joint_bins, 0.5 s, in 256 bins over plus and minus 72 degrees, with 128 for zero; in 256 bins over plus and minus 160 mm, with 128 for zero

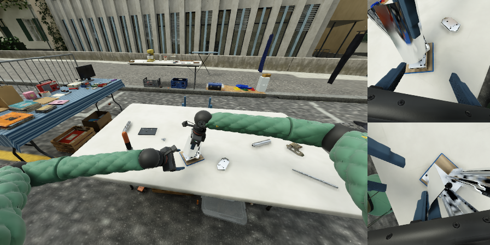R joints 83 32 -91 114 -100 75 -3, 668 35 149, 5 21 -98, 100 -9 3, 2. L joints 49 58 -73 138 -151 51 9, 595 99 119, 57 -53 -62, -82 -36 -44, 90. Torso joints 655. Base. Camera 150 15 673, 82 12 -56, 14 -99 0

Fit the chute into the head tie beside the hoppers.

128 128 128 128 128 128 128 0 128 128 128 128 128 128 128 208 128 128 128 128
